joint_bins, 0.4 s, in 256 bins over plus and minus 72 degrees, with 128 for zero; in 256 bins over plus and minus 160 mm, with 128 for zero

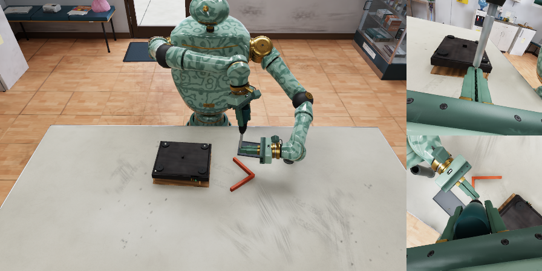R joints 124 -10 -96 60 137 -94 47, 540 140 286, 16 19 -97, 77 -63 0, 37. L joints 62 42 -58 70 -61 91 -123, 539 148 124, -15 -98 -14, -99 15 0, 2. Torso joints 238. Base. Camera 1397 13 991, -73 -3 -68, -3 100 0

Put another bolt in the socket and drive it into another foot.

128 128 128 129 127 129 128 64 125 124 130 121 133 135 119 0 128 128 128 128
